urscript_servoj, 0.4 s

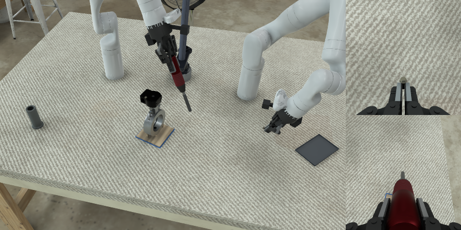R joints 29 9 -18 94 -7 53 45, 383 47 355, 18 40 -90, 98 -7 17, 35. L joints -58 39 -40 112 10 55 111, 359 422 102, -17 -36 -92, -98 15 12, 3. Camera 1250 253 989, -69 -16 -70, -23 97 0
servoj([0.4979, 0.1653, -0.3116, 1.6353, -0.1205, 0.9250, 0.7891]) # right
rq_move(150) # right
servoj([-1.0046, 0.6885, -0.6993, 1.9464, 0.1711, 0.9531, 1.9434]) # left
rq_move(246) # left

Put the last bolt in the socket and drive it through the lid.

servoj([0.5003, 0.1622, -0.3117, 1.6411, -0.1159, 0.9145, 0.7867]) # right
rq_move(182) # right
servoj([-0.8991, 0.7779, -0.7958, 1.8840, 0.0638, 1.0219, 1.9319]) # left
rq_move(255) # left
